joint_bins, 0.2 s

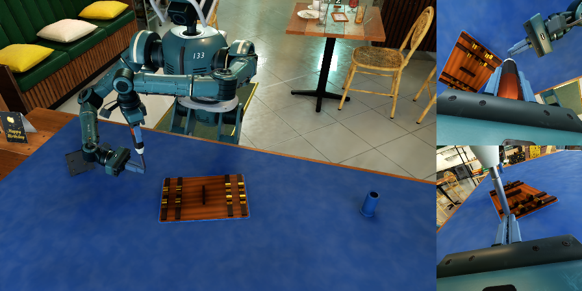R joints 50 39 -66 80 -39 57 -90, 483 -48 830, -7 97 -22, 100 6 -2, 2. L joints 103 5 -87 72 -80 98 26, 482 -36 992, 0 -1 -100, -67 -75 0, 30. Torso joints 310. Base. Camera 1201 518 1663, -72 -26 -64, -32 95 -3

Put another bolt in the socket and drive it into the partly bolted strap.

128 128 128 128 128 128 128 0 128 128 128 128 127 128 119 0 128 128 128 128
